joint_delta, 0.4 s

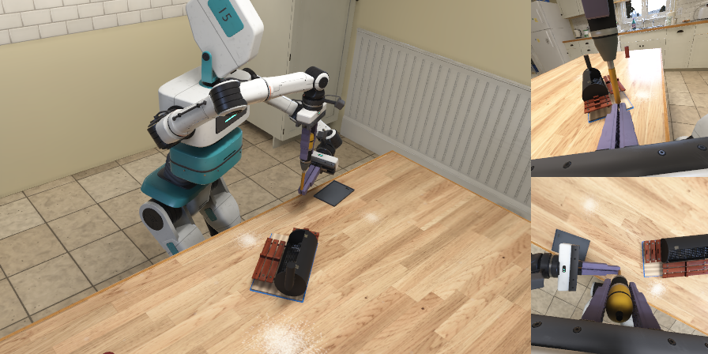R joints 129 8 -107 80 -50 88 65, 435 -2 277, 0 0 -100, 0 -100 0, 36. L joints 40 45 -50 104 -65 53 -63, 432 10 119, 0 -94 -34, -100 0 0, 3. Torso joints 279. Base. Camera 935 -1310 1094, -37 75 -55, 88 48 6

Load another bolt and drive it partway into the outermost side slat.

R499501500500499499500490 L481496513493520498474503 B500500500
